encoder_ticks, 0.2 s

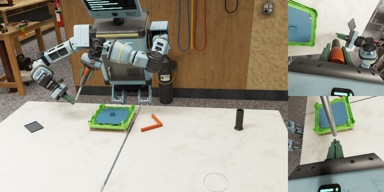R joints 43 70 -36 114 -69 63 -68, 389 -256 136, 0 73 -68, 100 -1 -1, 3. L joints 103 3 -69 100 81 -82 94, 395 -149 305, 1 -49 -87, 0 -87 49, 35. Torso joints 446. Base. Camera 1838 442 868, -89 -16 -42, -15 99 -7
2543,2845,1640,3343,1259,2764,1279,3,3215,2085,1259,3187,2971,1118,3116,35,446,0,0,2048

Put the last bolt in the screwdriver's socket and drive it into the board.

2552,2840,1640,3343,1257,2771,1288,0,3215,2086,1260,3188,2971,1118,3116,0,446,0,0,2048
